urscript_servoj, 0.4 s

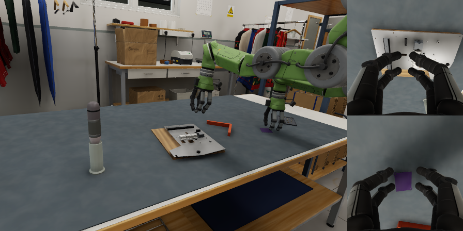R joints -2 -15 67 42 38 -116 -107, 501 -184 34, 0 -1 -100, -85 53 -1, 43, tips 18 -30 147, 18 30 147, -18 29 147, -18 -30 146. L joints -2 16 59 24 34 -121 34, 615 212 132, 3 14 -99, -99 14 -1, 14, tips 18 15 147, 18 -15 146, -18 -15 147, -18 15 147. Torso joints 709. Base. Camera -127 801 404, 81 -50 -31, -51 -86 6
servoj([-0.0402, -0.2629, 1.1770, 0.7335, 0.6644, -2.0225, -1.8724]) # right
rq_move(167) # right
set_thumb([0.018, -0.030, 0.147]) # right
set_index([0.018, 0.030, 0.147]) # right
set_middle([-0.018, 0.029, 0.147]) # right
set_ring([-0.018, -0.030, 0.146]) # right
servoj([-0.0379, 0.2838, 1.0311, 0.4256, 0.5874, -2.1204, 0.6018]) # left
rq_move(226) # left
set_thumb([0.018, 0.015, 0.147]) # left
set_index([0.018, -0.015, 0.146]) # left
set_middle([-0.018, -0.015, 0.147]) # left
set_ring([-0.018, 0.015, 0.147]) # left
set_torso([0.709])
set_base([0.000, 0.000, 0.0000])

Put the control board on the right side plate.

servoj([-0.0514, -0.2384, 1.1392, 0.7164, 0.6369, -1.9958, -1.8771]) # right
rq_move(166) # right
set_middle([-0.018, 0.030, 0.147]) # right
set_ring([-0.018, -0.030, 0.147]) # right
rq_move(225) # left
set_middle([-0.018, -0.014, 0.146]) # left
set_ring([-0.018, 0.014, 0.146]) # left
